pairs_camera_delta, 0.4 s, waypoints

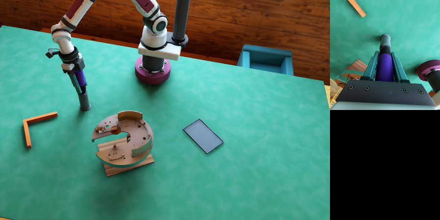R -331 -93 1224, 9 68 73, 35 -71 61, 35. Camera 1042, 7 -63 -77

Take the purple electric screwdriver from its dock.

position x=+3 y=-28 z=-36 rotation rx=-0.1 ry=+0.0 rz=-0.1 grip=-35
